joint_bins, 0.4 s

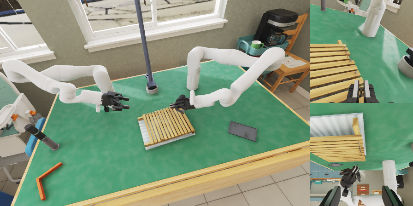R joints -81 70 -86 140 -161 -32 -106, 277 -199 190, 1 87 -50, -100 1 0, 62. L joints -42 82 -69 116 14 43 79, 312 90 107, -45 -79 -42, -89 35 29, 6. Camera 908 -95 795, -69 8 -72, 21 97 -10

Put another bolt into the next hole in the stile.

128 128 128 128 128 128 128 186 135 156 121 131 150 119 164 16
